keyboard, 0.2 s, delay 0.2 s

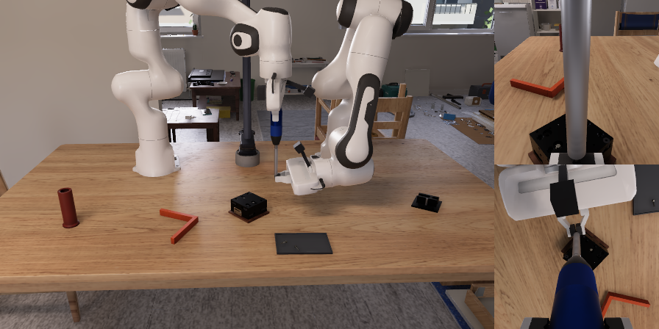R 83 313 1133, 3 100 0, -14 0 -99, 34. L 94 513 1133, -100 8 -3, -3 0 100, 2. Camera 631, 0 38 92, 100 0 0

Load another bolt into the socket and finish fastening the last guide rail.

R> x34 L> z10
